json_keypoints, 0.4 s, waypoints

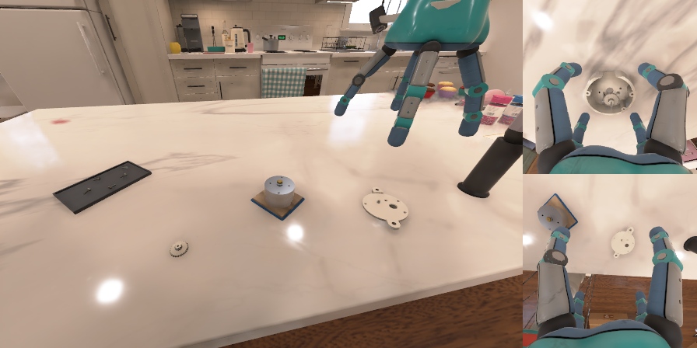R 399 -210 170, 0 0 -100, -58 -82 0, 126, tips 0 -73 123, 72 0 123, 0 72 123, -72 0 123. L 409 607 25, 0 0 -100, 28 -96 0, 100, tips 0 57 123, 57 0 123, 0 -57 123, -57 0 123. Base. Head -5 35. Camera 165 -7 252, 82 -7 -57, -8 -100 0
{"right": {"points": [398.9, -209.8, 289.8, 441.4, -150.1, 169.9, 357.3, -269.6, 169.7], "thumb": [0.0, -72.6, 123.2], "index": [72.4, 0.0, 123.2], "middle": [0.0, 72.5, 123.2], "ring": [-72.5, 0.0, 123.2]}, "left": {"points": [409.4, 607.3, 144.9, 425.6, 549.6, 24.8, 392.1, 665.1, 25.0], "thumb": [0.0, 56.7, 123.1], "index": [56.6, 0.0, 122.9], "middle": [0.0, -56.9, 123.2], "ring": [-56.9, 0.0, 123.2]}, "base": [0.0, 0.0, 0.000], "head": [-0.085, 0.612]}

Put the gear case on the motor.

{"right": {"thumb": [0.0, -72.5, 123.2], "index": [72.3, 0.0, 123.3], "middle": [0.0, 72.3, 123.3], "ring": [-72.3, 0.0, 123.3]}, "left": {"points": [409.9, 607.2, 136.3, 426.2, 549.6, 16.2, 392.6, 665.1, 16.5], "thumb": [0.0, 56.2, 122.9], "index": [56.5, 0.0, 122.9], "middle": [0.0, -56.7, 123.6], "ring": [-56.7, 0.0, 123.6]}, "head": [-0.082, 0.612]}
